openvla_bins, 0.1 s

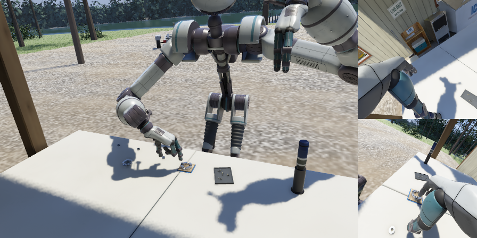R -41 174 1174, 19 84 50, 88 9 -47, 59, tips 22 4 153, 22 113 155, 9 54 93. L 331 -185 789, 8 92 40, 43 -39 81, 119, tips 21 14 152, 30 -130 154, 6 -130 154. Base. Camera 675, -8 -92 -39

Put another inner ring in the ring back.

118 131 138 138 127 124 104 128 130 126 128 125 128 128 128 128 128 128 128 128 128 128 255 128 128 128 128 128 128 128 128 128 128 128 128
